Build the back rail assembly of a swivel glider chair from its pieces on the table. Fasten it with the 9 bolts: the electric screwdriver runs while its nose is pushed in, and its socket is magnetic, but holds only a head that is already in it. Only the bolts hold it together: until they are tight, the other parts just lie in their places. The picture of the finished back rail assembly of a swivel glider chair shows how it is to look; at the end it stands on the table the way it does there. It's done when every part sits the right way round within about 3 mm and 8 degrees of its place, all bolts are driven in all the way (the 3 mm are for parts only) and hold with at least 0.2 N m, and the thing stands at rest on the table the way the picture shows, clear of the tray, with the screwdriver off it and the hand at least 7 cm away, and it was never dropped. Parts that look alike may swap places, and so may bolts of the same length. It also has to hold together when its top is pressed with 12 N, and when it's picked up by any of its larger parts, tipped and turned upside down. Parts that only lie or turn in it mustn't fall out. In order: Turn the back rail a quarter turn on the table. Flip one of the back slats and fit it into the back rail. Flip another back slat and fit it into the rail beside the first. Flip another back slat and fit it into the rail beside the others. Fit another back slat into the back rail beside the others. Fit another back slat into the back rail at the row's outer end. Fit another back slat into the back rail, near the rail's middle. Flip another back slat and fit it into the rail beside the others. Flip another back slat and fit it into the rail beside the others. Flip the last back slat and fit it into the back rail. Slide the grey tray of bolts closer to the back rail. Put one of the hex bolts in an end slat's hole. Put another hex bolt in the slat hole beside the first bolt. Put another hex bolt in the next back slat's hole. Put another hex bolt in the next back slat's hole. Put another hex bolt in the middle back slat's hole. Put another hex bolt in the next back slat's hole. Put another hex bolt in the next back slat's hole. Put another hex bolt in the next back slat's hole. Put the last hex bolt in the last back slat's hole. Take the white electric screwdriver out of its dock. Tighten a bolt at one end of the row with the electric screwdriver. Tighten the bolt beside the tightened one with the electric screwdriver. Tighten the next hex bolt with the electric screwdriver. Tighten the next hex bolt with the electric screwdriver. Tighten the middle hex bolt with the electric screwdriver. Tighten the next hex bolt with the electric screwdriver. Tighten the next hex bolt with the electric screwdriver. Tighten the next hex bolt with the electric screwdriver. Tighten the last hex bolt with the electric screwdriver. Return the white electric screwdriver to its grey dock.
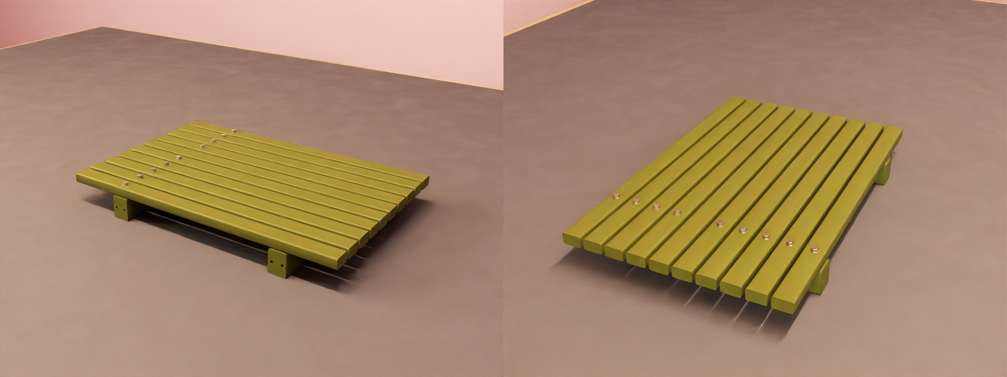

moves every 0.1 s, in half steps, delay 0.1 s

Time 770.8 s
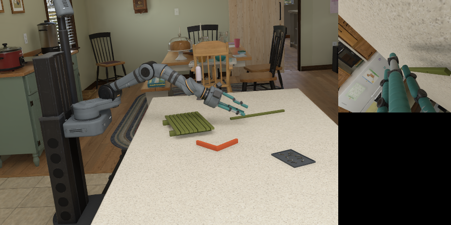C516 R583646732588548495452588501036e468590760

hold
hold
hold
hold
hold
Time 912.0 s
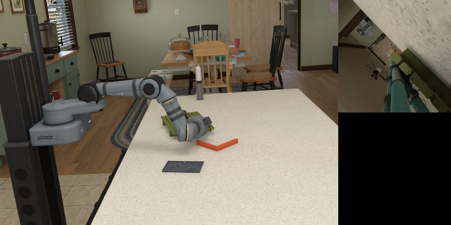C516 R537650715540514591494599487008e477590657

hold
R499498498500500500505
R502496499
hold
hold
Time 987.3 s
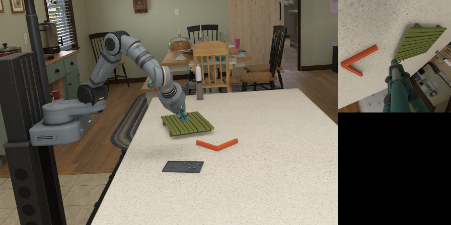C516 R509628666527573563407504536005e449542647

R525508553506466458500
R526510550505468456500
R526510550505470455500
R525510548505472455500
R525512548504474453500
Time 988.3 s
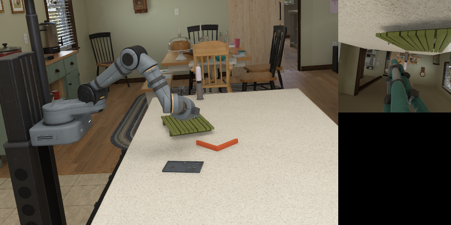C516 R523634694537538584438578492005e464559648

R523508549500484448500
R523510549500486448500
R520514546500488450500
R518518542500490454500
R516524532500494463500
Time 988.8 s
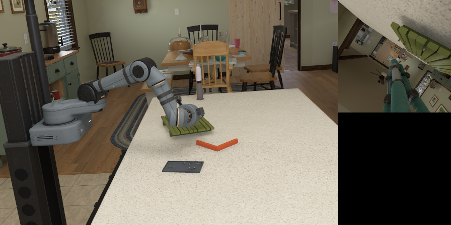C516 R529638706539520590481597487005e471573652

R512526523500496474500
R507524512501500487500
R504520505500502496500
hold
hold
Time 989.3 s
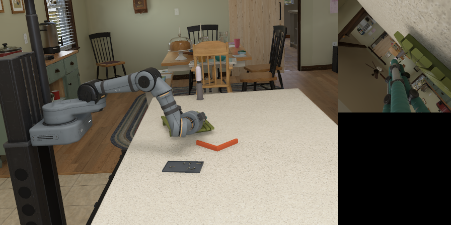C516 R531643710540514590494599487005e474582654

hold
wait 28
R500502500
R496504502
R491508504
R484512509
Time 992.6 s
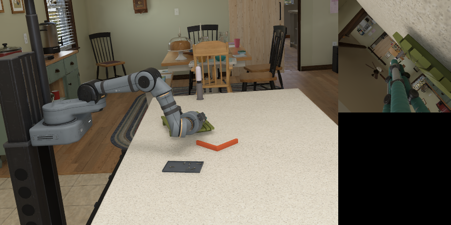C516 R530644710540514590494599487005e474582654

R481516510
R484518509
R488518507
R493512503
R498508501
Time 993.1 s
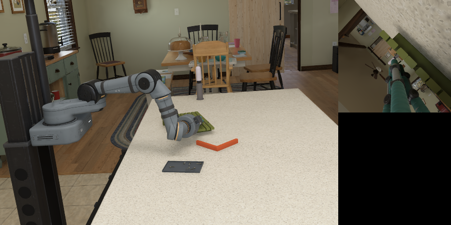C516 R526648712540514590494599487005e474584655

hold
hold
hold
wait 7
R500502500
R500504500
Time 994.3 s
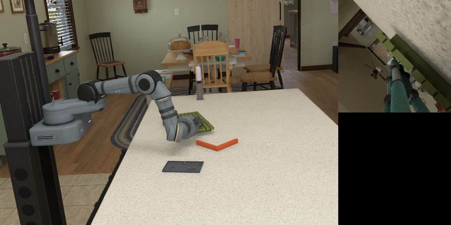C516 R526649712540514590494599487005e474584655

R500504500
hold
R500502500
R500504500
hold
R500502500
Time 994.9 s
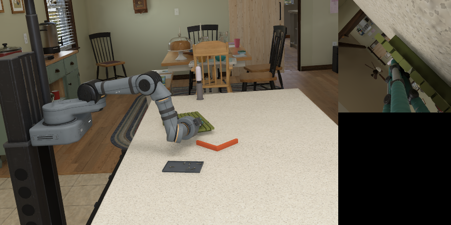C516 R526650712540514590494599487005e474585654

R500502500
hold
R500502500
hold
hold
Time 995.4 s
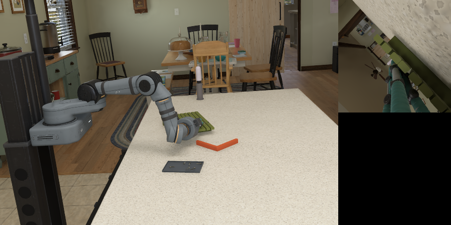C516 R526650712540514590494599487005e474586654

hold
hold
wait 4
R503500501
hold
R503500501
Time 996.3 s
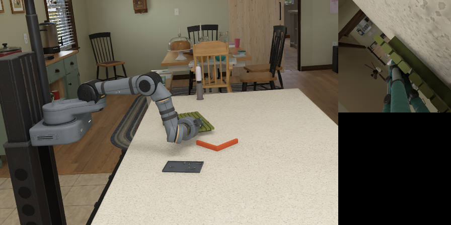C516 R527650712540514590494599487005e475586654

hold
R500498500
R498498501500500500514
R498498501500500500503
R500498500500500500506
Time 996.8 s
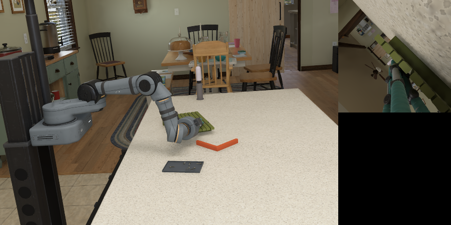C516 R527650712540514590494599487010e474585655

R500498500
R500498500500500500504
R500498500
R502498499
hold
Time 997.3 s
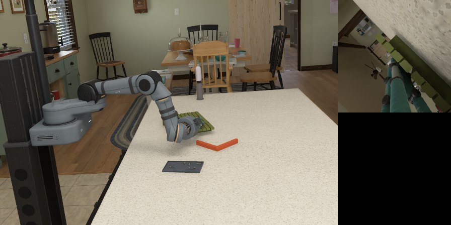C516 R527649712540514590494599487014e474585655

R500498500
hold
hold
hold
hold
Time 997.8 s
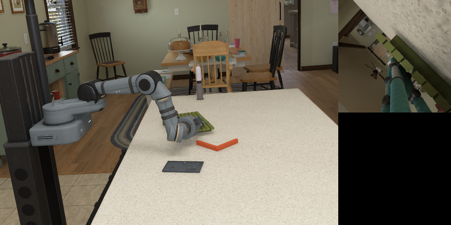C516 R527649712540514590494599487014e474585655

hold
hold
hold
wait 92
R500492500
R500482500
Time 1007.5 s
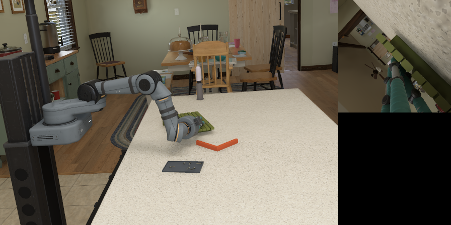C516 R527648712540514590494599487014e474584655

R500474500
R500472500
R501474502
R501480502
hold
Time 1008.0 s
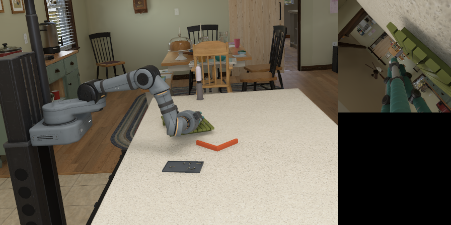C516 R527642713540515590494599487014e473578656

R500498500
hold
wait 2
B500496500
B499486500
B499473500
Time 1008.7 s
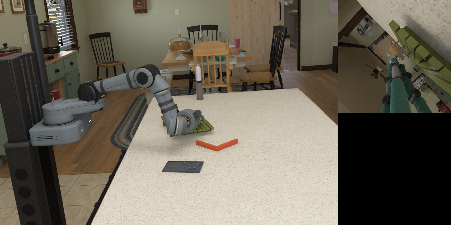C516 R527642712540515590494599487014e472578653

B501460499
B501449499
R501500497 B499442499
B499439499
B500439499
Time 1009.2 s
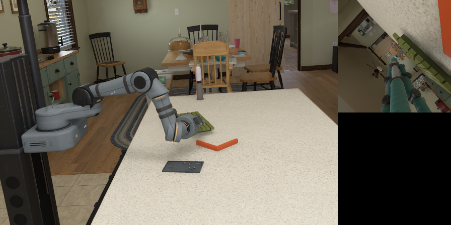C516 R525641685541514590494599487014e470578625

B501442500
B500449500
B499458499
B500469499
B501482500
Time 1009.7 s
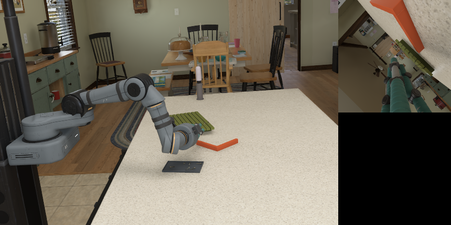C516 R523641657541514590494599487014e468578599

hold
hold
hold
hold
hold
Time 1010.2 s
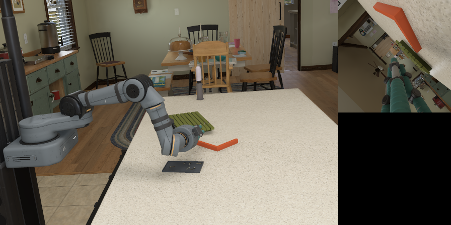C516 R523641655541514590494599487014e468578598

hold
hold
hold
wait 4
R499494498497500497500
R496488495491498493500
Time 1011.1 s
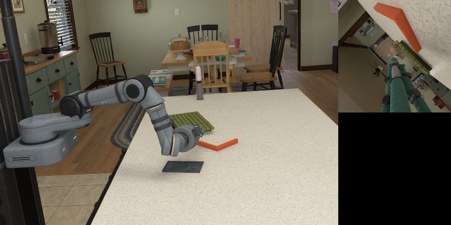C516 R523641654541515590494599487014e468577598

R490476491481496486500
R486466488472494479500
R482458484465490474500
R481452480459486470500
R482448477457482470500
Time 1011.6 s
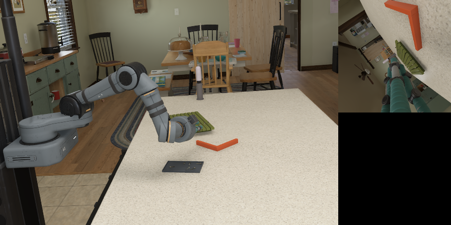C516 R520633651540529587513592463014e460559600

R481444476457480470500
R481444476457478470500
R481444476458476472500
R482444477459474474500
R481444476460472473500
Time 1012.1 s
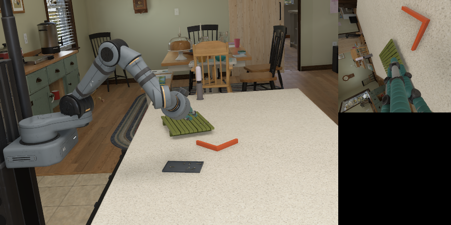C516 R514617644535553577545563437014e445541607

R481444476461470475500
R479444476460468478500
R478454479460466478500
R480468478463464479500
R480494478464462483500
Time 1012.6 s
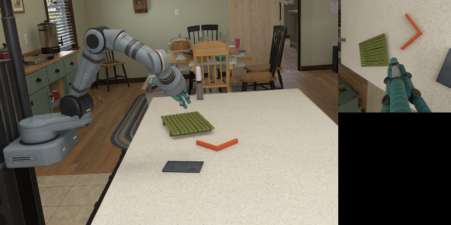C516 R509604637529572562575524438014e435532613

R481522476463460485500
R479546476463460485500
R479560476466460486500
R479568476467458488500
R483568475466456491500
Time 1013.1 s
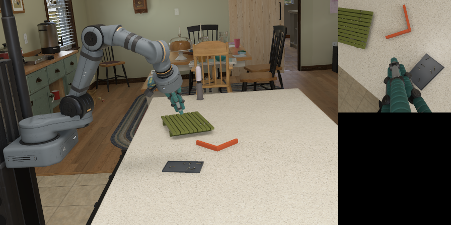C516 R503613630520587545594495468014e435532615

R482568473466456493500
R478568474467454494500
R477566473469454498500
R477566473470454500500
R478568474470454502500
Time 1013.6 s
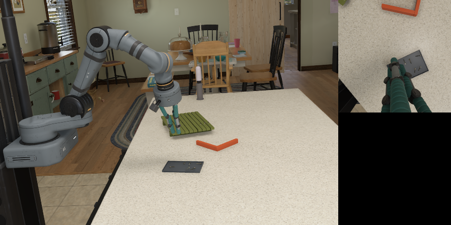C516 R498632623510597524598486514014e440534618

R478566474470452502500
R482558477473456503500
R483548481478462505500
R487534486484472504500
R492524491491484504500
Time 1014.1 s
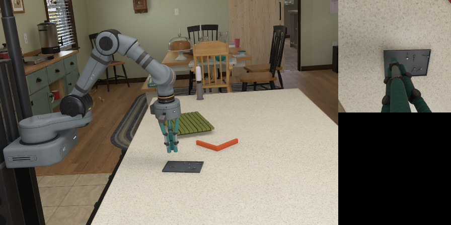C516 R493648617501600503584497554014e445538622

R496512495494492502500
R499504498
hold
hold
hold
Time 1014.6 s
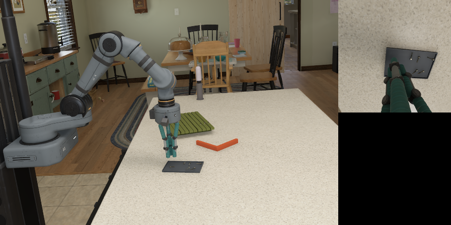C516 R492650616500600500581500559014e446539622

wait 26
R499500498
R498504494
R496508486500502500500
R494516476e503508492
R494522470500504500500
R495522474
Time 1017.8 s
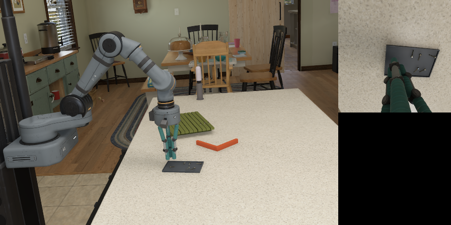C516 R491652612500600500582500558014e447540620

R496520480
R498516490
R499510498
R500504500
hold
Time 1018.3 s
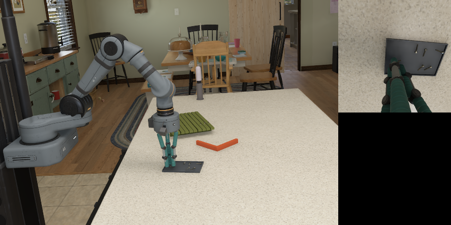C516 R490657609500600500582500557014e449542618

R500500500
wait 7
R501502497
R503504497
R502506499
R500506500
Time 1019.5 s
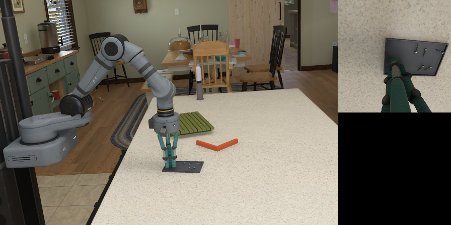C516 R491658608500600500582500557014e449542618

R500508500
R500508500
R502508499
R500508500
R500500500
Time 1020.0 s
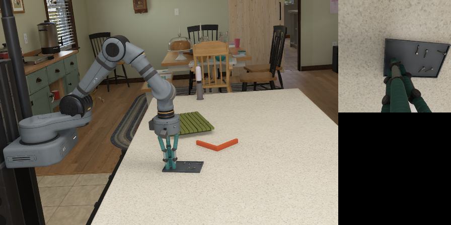C516 R491659608500600500582500557014e450543618

hold
hold
hold
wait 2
R500500500500500500497
R500502500
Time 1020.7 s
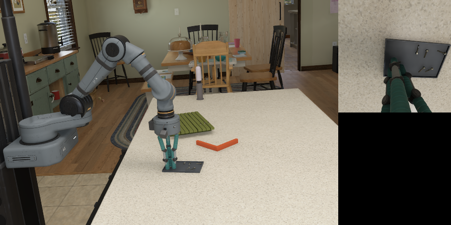C516 R491659608500600500582500557014e450543618

hold
R500504500
R500504500500502500487
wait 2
R500498500
R500504500
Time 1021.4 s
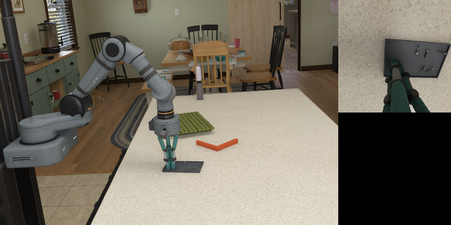C516 R490659609500600500583500556005e450543618

R500504500
hold
hold
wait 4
R500502500500500500514
R500502500500500500505
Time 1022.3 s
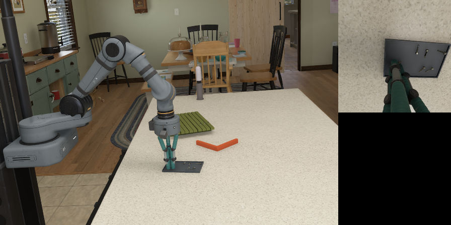C516 R491659608500600500583500556005e450543618

hold
hold
R500504500
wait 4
R500504500500500500489
hold
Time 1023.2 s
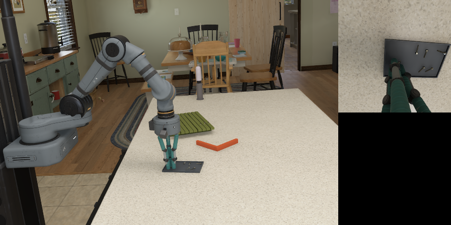C516 R491659609500600500583500556010e450543618

hold
R499498498
R500504500
R500504500
hold
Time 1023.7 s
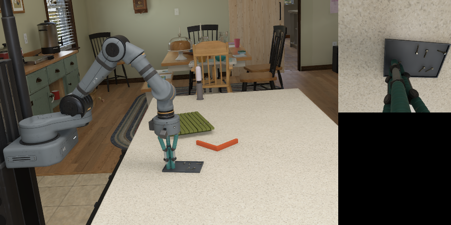C516 R491659608500600500583500556005e450543618

hold
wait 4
R500502500500498500514
R500502500500498500505
hold
hold
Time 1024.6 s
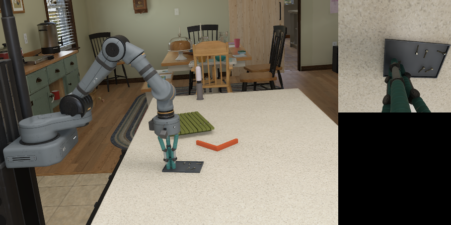C516 R491659609500600500582500557010e450543618

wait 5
R500504500500500500495
R500504500500500500495
R500504500500500500491
hold
hold
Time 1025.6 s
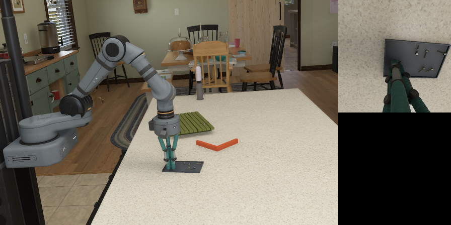C516 R491659609500600500582500557005e450543618

hold
hold
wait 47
R500496500
R498486501
R499470503502502499500
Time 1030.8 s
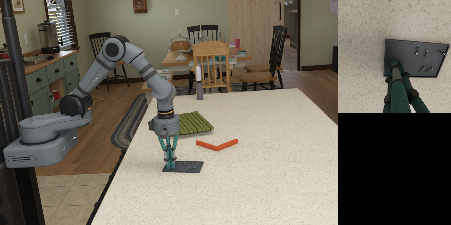C516 R491658609500600500582500557005e449542618

R499454507502506499500
R503448516506512499500
R506454530512520497500
R510468544517532495500
R513482555524540494500
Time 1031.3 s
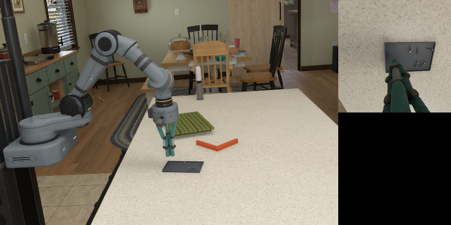C516 R492646615504600508590493542005e443537619

R514492564527544497500
R513496566530546498500
R511496567530546500500
R511494567530546500500
R513494566532546504500
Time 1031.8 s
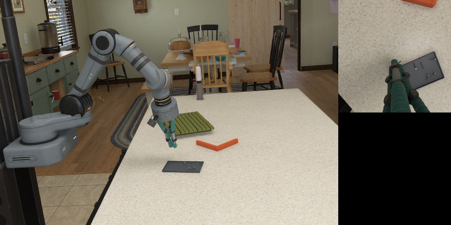C516 R495644633513595530599487498005e441536621

R513494566533544506500
R514494564534542507500
R512496564534542509500
R512496564535540511500
R514496564536540513500
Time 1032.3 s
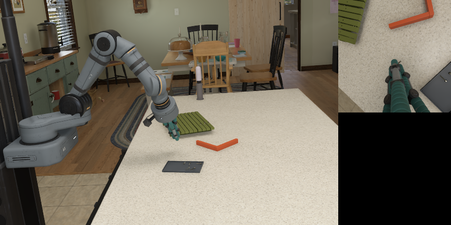C516 R498643651522583550590502457005e443538622

R518494564538538517500
R522494562538536517500
R527494563538536518500
R529494564539534520500
R532492565540532522500
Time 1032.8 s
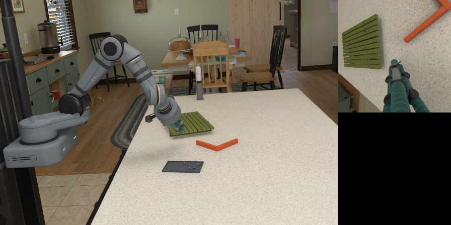C516 R505641668529567568567536435005e449544624

R534492566540530522500
R534494564541528524500
R534496564541526526500
R536496563541524526500
R536494563540522528500
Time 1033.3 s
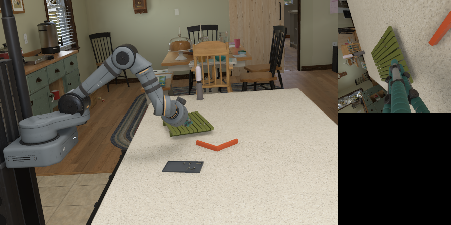C516 R514640686535546581538573442005e458555629

R534494564541520530500
R534494564543518530500
R533496562543516530500
R532500560540514528500
R528508551534510525500
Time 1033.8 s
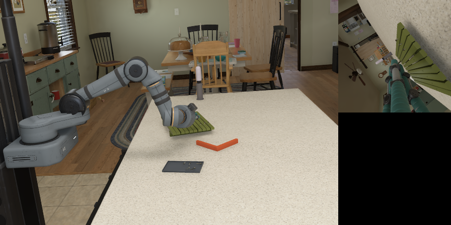C516 R523638703538524589506596472005e466569636

R520516542528508521500
R513522525519506514500
R505522513509502507500
R502516506
hold
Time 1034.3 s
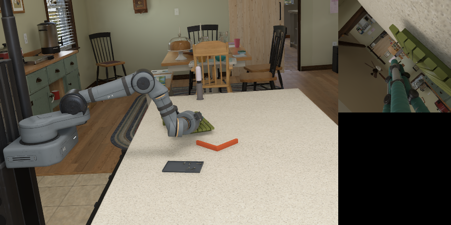C516 R527643709539514591494599487005e470581640

hold
hold
hold
R500502500
hold
hold
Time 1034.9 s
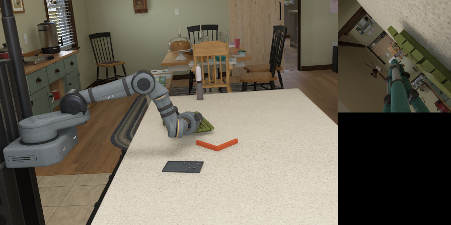C516 R527643709539514591494599487005e470581640

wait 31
R498502501
R494504502
R491506504
R485508506
R483512507
R482516510
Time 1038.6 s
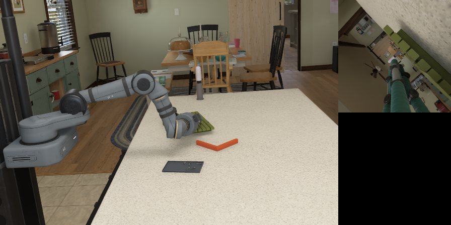C516 R524645710539514591494599487005e470582641

R487516505
R492512501
R496508500
R498506501
hold
